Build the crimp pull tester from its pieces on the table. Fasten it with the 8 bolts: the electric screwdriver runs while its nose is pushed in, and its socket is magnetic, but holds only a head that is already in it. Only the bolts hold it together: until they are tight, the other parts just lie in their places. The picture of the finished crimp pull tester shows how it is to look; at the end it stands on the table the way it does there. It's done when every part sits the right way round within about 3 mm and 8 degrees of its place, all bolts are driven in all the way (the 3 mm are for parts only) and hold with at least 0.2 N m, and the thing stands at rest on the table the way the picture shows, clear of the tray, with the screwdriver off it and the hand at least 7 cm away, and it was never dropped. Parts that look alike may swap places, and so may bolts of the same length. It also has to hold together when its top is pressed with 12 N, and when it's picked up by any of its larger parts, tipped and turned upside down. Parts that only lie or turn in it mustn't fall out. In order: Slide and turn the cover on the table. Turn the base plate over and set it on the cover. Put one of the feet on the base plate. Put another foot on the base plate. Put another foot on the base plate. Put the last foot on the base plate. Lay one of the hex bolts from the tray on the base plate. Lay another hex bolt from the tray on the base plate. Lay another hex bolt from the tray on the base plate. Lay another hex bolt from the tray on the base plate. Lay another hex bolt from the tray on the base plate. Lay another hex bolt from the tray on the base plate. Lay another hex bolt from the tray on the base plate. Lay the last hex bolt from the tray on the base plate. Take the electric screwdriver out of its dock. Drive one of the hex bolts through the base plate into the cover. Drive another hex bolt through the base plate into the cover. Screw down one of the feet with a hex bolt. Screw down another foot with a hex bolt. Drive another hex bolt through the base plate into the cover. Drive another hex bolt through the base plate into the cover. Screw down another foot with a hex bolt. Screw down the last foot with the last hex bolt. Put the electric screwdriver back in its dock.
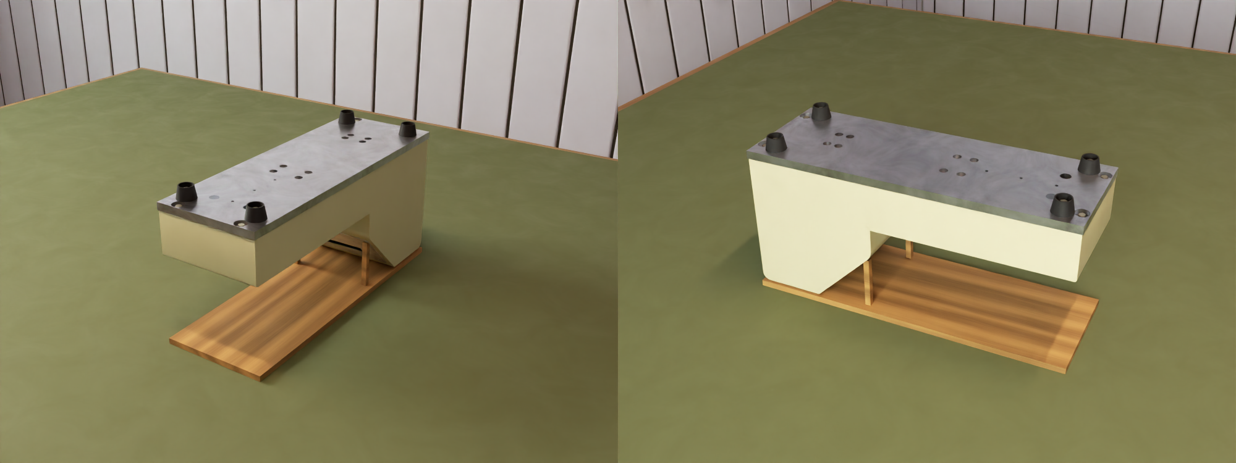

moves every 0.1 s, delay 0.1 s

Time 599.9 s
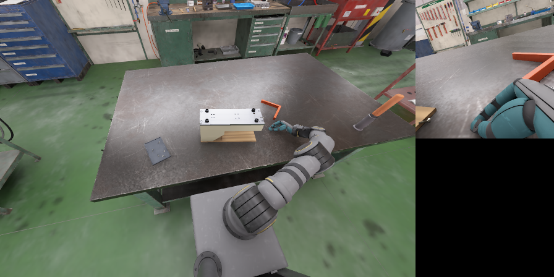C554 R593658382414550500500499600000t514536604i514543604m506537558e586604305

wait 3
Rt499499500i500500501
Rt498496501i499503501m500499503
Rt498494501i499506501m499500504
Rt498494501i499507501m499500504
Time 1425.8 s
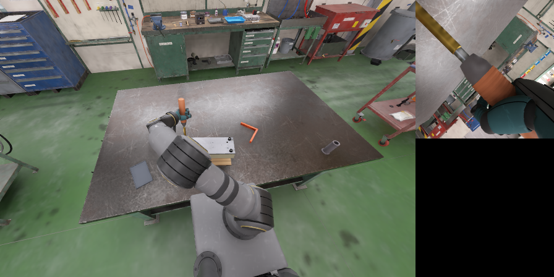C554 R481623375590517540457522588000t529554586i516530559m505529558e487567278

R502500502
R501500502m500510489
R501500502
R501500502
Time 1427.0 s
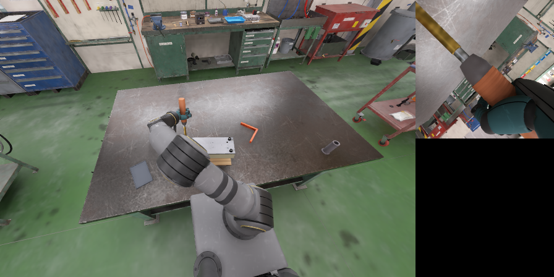C554 R481624376590517539457522588000t529555585i516530559m504530558e486568279

R502500502m501510488
R501499500501500500500
R500498495504500500500
R499497490507500499500
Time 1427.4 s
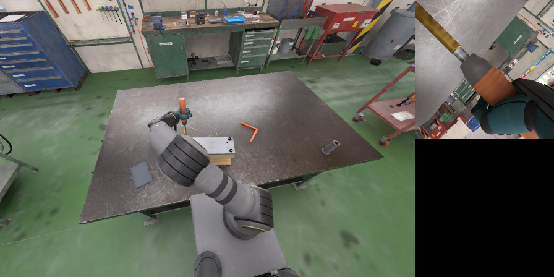C554 R481624377590517540457522588000t529555585i517530559m505530558e486568279

R499497486509500499500t499505497
R498498484510500499500
R498498483510500499500t499502499
R499499483510501499500t500501500
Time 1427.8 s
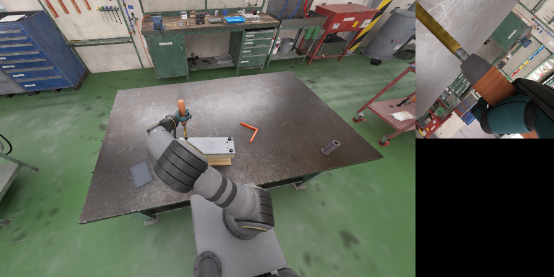C554 R480623372590512541457514589000t529555586i517530559m505529558e485569275

R498499483510501499500
R498500485508500499500t499501499
R499500490506500499500
hold
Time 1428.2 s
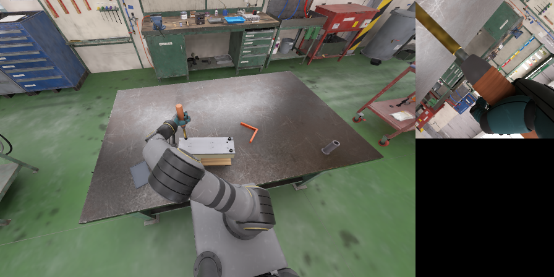C554 R480622367591507542458505591000t530553587i517530559m505529558e483569272

hold
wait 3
Ri501508487m499510489
hold
hold
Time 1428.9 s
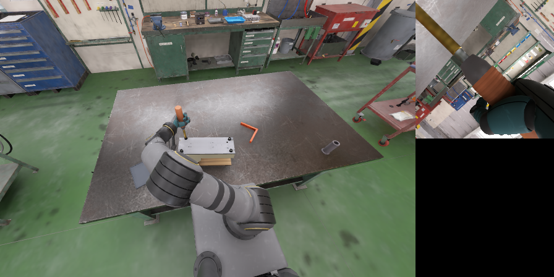C554 R479622366591506542458502591000t530553586i517530559m504529558e483570271

R501500501
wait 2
Rm501510489
hold
Rt499502499
Rt499503499
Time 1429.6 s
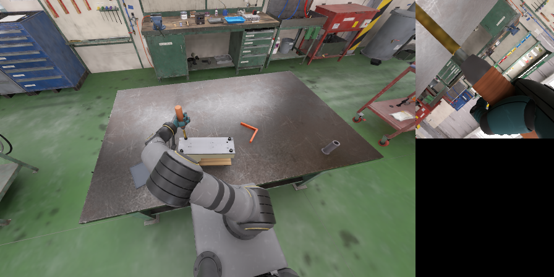C554 R479622366591506542458503591000t530553586i517530559m505529558e483570271

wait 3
Rt498504498
R500500500e502499503
R498498499
R495497499t499503498
R491497498t499501499
R491497498
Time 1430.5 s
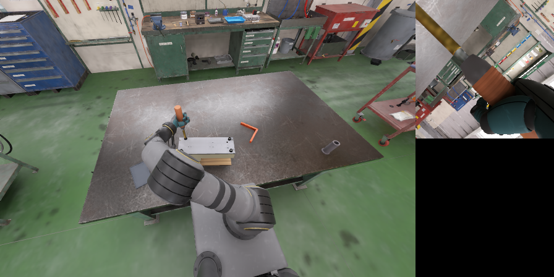C554 R479622366591506542458503591000t529554586i517530559m505529558e483569272

R493498499t499502499
hold
Rt499503498
Rm499510489
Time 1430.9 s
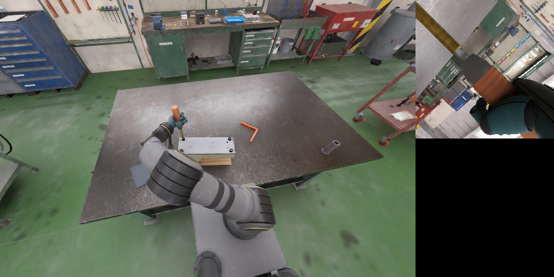C554 R476621365591505542458503591000t529553586i517530559m505529558e483570272

Rt499504498
hold
hold
Rm500510489
Rt498504497
hold
hold
Rt498504497
Rm501510489
Rt499505498
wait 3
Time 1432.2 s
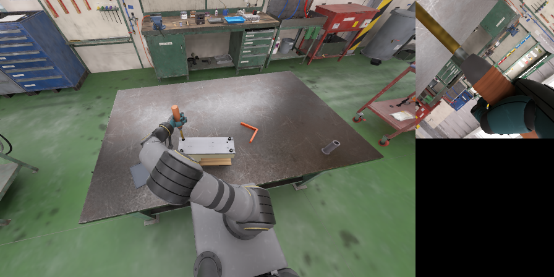C554 R476621365591505542458503591000t529555585i516530559m505530558e483570272

hold
Rt498505496
hold
hold
hold
hold
Rm499510489
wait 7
Rm501510489
hold
hold
hold
Rt498505497
hold
hold
hold
hold
hold
Rt498504498m499510488
hold
hold
hold
R501500500
R501501499
R501502499t498505497
R501502499
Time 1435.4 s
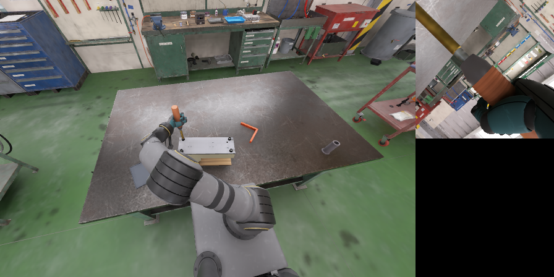C554 R476621365591505542458503591000t529555586i516530559m504529558e483570272

R501502500i502508488m501510488
R501502500
R501502501
hold
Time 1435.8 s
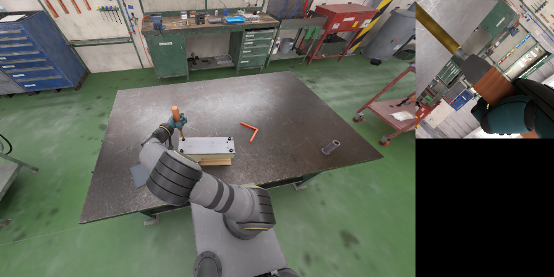C554 R476622365591505542458503591000t529555586i517530559m505529558e482570272

R500502501t498505496
hold
hold
Ri502508487
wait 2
Rt499502499
R501502501t500501500m500510489
Rt500500501
R500502501t500501500
R500501501
hold
R500502500t498503498
hold
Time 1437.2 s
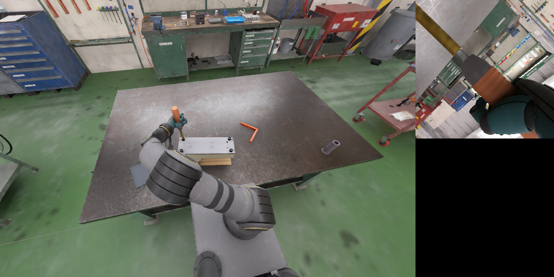C554 R476622365591506542458503591000t530553587i517530559m505529558e482571272

hold
R501501500t499502499
hold
R501502501i501508487
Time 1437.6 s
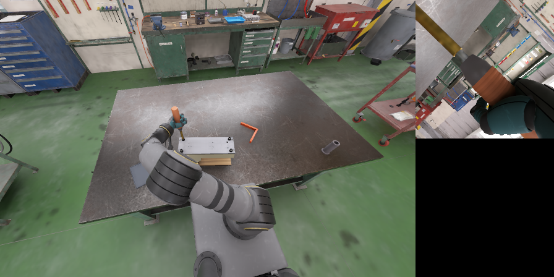C554 R476623365591506542458503591000t530553586i517530559m505529558e482571272

R501502501
R501502502
hold
hold
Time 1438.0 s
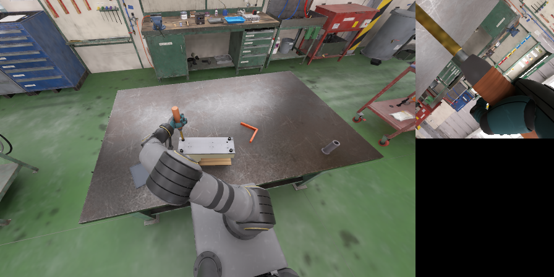C554 R476623365591506542458503591000t530553586i516530559m505529558e482570272

Rt499503499
Rt499503498
hold
R500502501500500499500t498504498
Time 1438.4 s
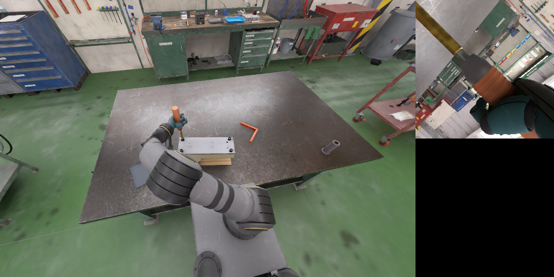C554 R476623365591506542458503591000t530553586i516530559m505529558e482570272

hold
Rt498504498
R501501501
Rt499504497
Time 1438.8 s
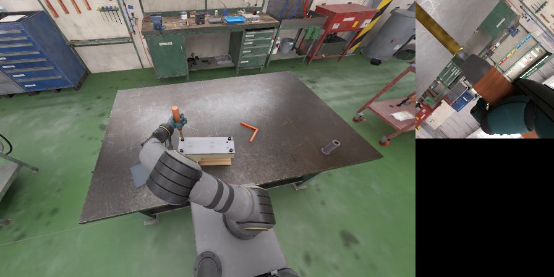C554 R476623365591506542458503591000t529554586i516530559m505530558e482571272

hold
R501500501t499505497
R501499501
R501498501
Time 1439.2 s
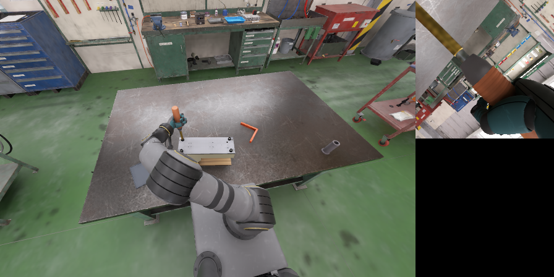C554 R476622365591506542458503591000t529554586i516530559m505530558e482570272

R501498501
R501497501
R501497501t498505497
R501496501
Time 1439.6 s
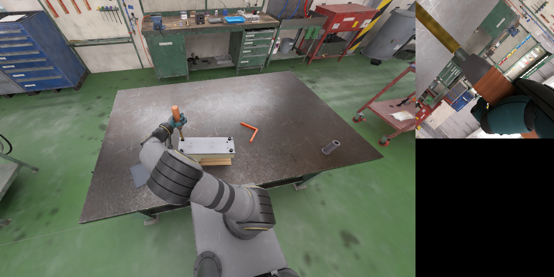C554 R476622365591506542458504591000t529554586i516530559m505530558e483570272

hold
R501498500t498505496
hold
hold
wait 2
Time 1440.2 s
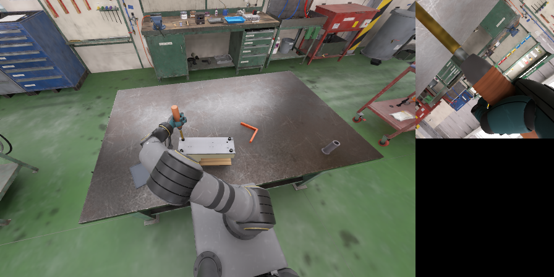C554 R476621365591505542458504591000t529555586i516530559m505530558e483570271

hold
hold
Rt498505498
hold
hold
hold
Ri502508488m499510488
hold
hold
Rm500510488
Rt498505496
Ri502508487
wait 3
Rt499502499
Rt500501500
Rm501510488
Rt499501500
Rt499502499
hold
Ri501508487
Rt499502499
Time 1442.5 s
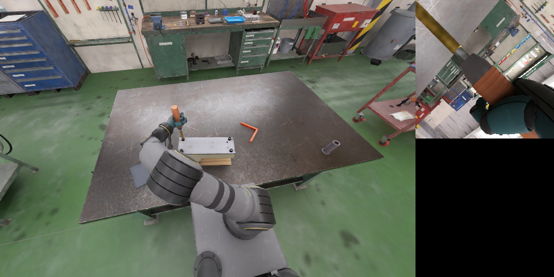C554 R476621365591505542458504591000t530553587i517530559m505529558e483570271

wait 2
Rm499510488
Rt498503498
hold
R501500501
R501501501t498503498
R501502501t498504498
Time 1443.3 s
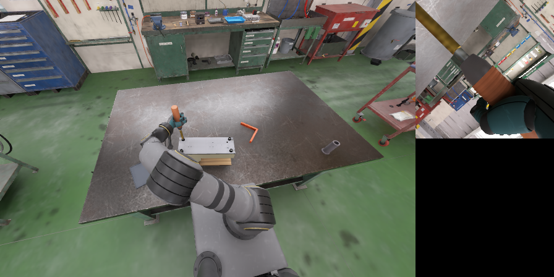C554 R476621365591505542458504591000t529554586i517530559m504529558e483570272

R501503500
R501503500
R501503500m501510488
R501503501
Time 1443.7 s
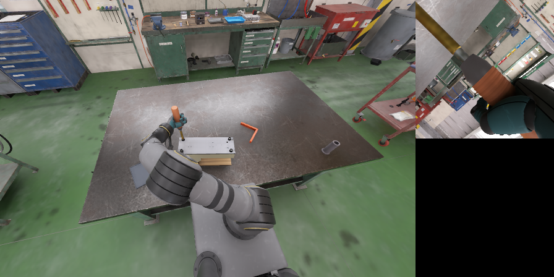C554 R476622365591505542458503591000t529554586i516530559m504529558e482571272

R501503501t499504497
R501502501
Rt498505497
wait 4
Rm500510489
hold
R500502501t499505497
hold
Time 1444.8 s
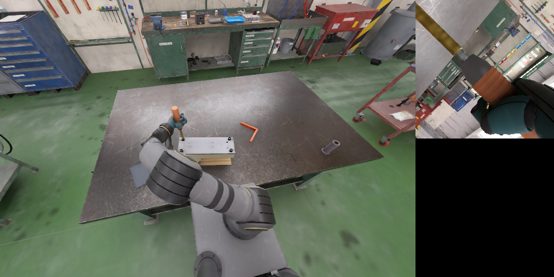C554 R476622365591506542458503591000t529554586i516530559m505529558e482571272

hold
R500501500
hold
hold
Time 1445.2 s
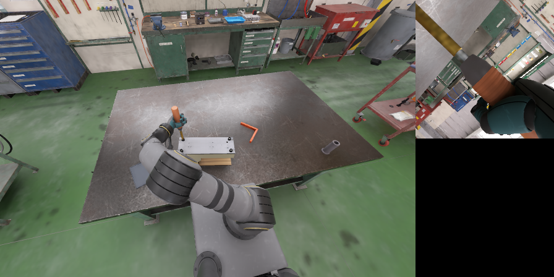C554 R476623365591506542458504591000t529555586i516530559m505529558e482571272

R501502500
hold
Rt498506496
R501501501
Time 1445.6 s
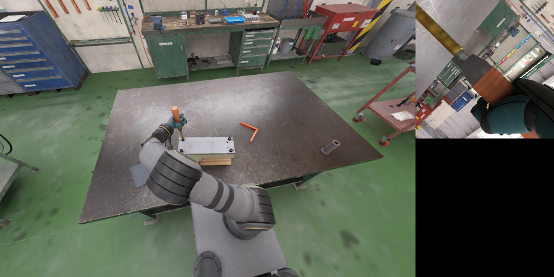C554 R476623365591506542458504591000t529555586i516530559m505529558e482571272

hold
R501502502
hold
R501502502
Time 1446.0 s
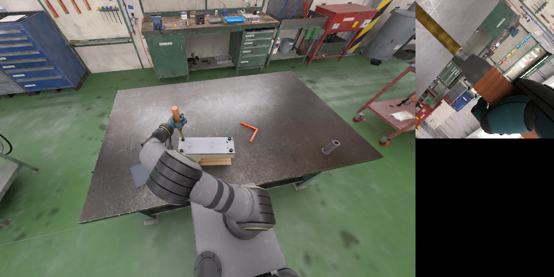C554 R476623365591506542458504591000t529555585i516530559m505529558e482570272

hold
R500501501
hold
hold
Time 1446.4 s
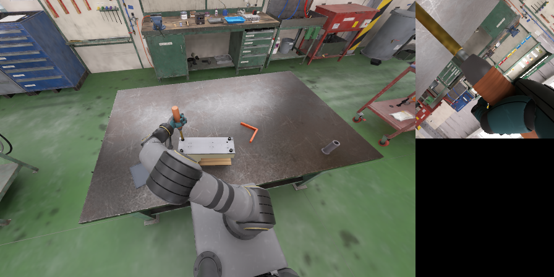C554 R476623365591506542458503591000t529555585i516530559m505530558e482571272

hold
hold
hold
hold
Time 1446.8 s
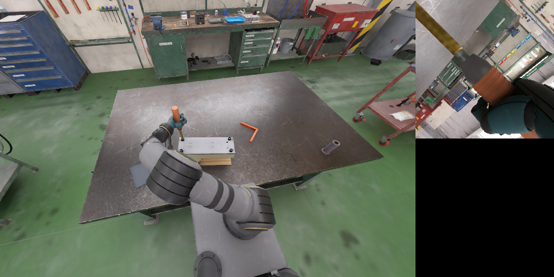C554 R476623365591506542458503591000t529555585i516530559m505530558e482571272

hold
R501500501
R501499501
R501498500
R502497500
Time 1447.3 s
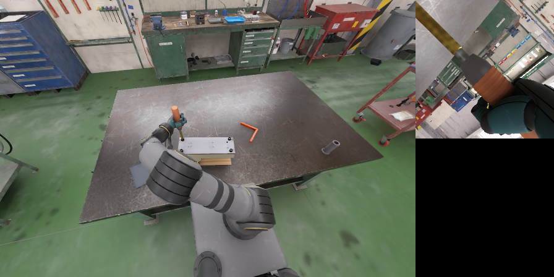C554 R476622365591506542458503591000t529555585i516530559m505530558e482570272

R502496500
Rt498505497m500510488
hold
R501498501
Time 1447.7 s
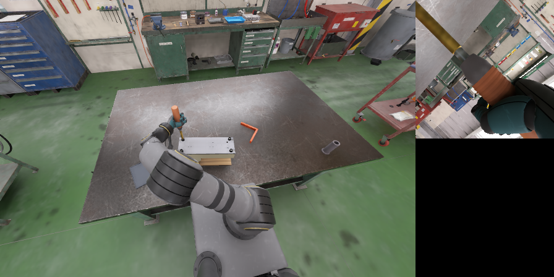C554 R476621365591505542458504591000t529555585i516530559m505530558e483570271

hold
hold
Ri502508487
hold
hold
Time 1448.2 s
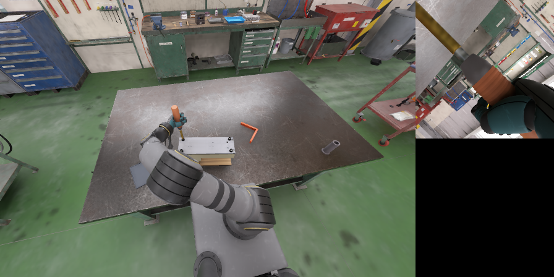C554 R476621365591505542458504591000t529555586i517530559m505530558e483570272

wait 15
Rt499505496
hold
hold
hold
hold
hold
hold
Rt499504498
hold
hold
hold
R501500500
hold
R501501500
R501502500
R501502500
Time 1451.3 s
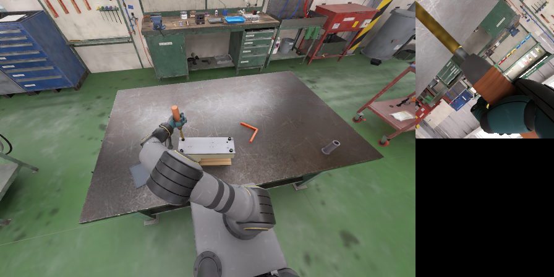C554 R476622365591505542458504591000t530555585i517530559m505529558e483570272

R501502500i501508487
R501502500
hold
hold
hold
R501502501
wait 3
